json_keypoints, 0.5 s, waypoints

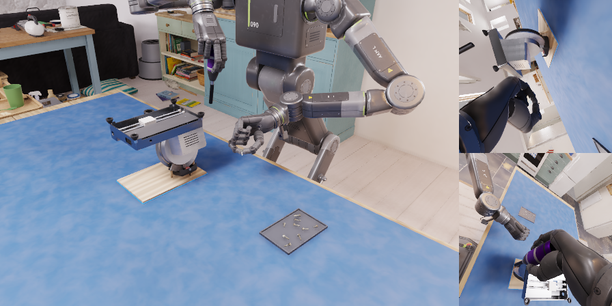R 356 60 326, -2 -14 -99, 32 94 -14, 29, tips 15 27 124, 24 71 125, 6 71 125, -10 43 56, -22 42 51. L 407 223 123, 82 44 -36, -48 88 -2, 0, tips 18 -41 106, 19 -53 108, 7 -44 67, -10 -42 60, -21 -40 54. Base. Camera 1058 834 621, -62 -62 -49, -71 70 0
{"right": {"points": [358.3, 76.7, 445.0, 348.3, 37.0, 329.6, 363.9, 82.5, 322.9], "thumb": [15.4, 27.4, 124.4], "index": [23.7, 71.2, 125.0], "middle": [6.2, 70.8, 125.3], "ring": [-9.8, 42.5, 56.0], "little": [-21.9, 41.7, 50.8]}, "left": {"points": [308.2, 170.2, 165.8, 402.0, 232.3, 122.8, 411.6, 214.7, 123.1], "thumb": [18.2, -40.8, 106.2], "index": [19.3, -53.1, 108.0], "middle": [6.7, -44.2, 66.6], "ring": [-9.7, -41.8, 59.6], "little": [-21.1, -40.1, 54.0]}, "base": [0.0, 0.0, 0.000]}

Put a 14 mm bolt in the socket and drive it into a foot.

{"right": {"points": [369.5, 171.2, 432.9, 361.9, 154.7, 313.1, 373.4, 186.5, 312.8], "thumb": [17.9, 58.4, 112.4], "index": [21.5, 55.0, 119.8], "middle": [6.0, 55.6, 120.0], "ring": [-9.9, 42.2, 56.4], "little": [-21.6, 41.8, 50.7]}, "left": {"points": [265.9, 148.5, 157.9, 370.9, 200.8, 130.7, 378.2, 182.2, 130.8], "thumb": [17.7, -43.7, 104.9], "index": [20.0, -50.4, 106.2], "middle": [6.7, -44.2, 66.7], "ring": [-9.8, -41.9, 59.6], "little": [-20.8, -40.0, 54.1]}, "base": [0.0, -0.2, 0.000]}
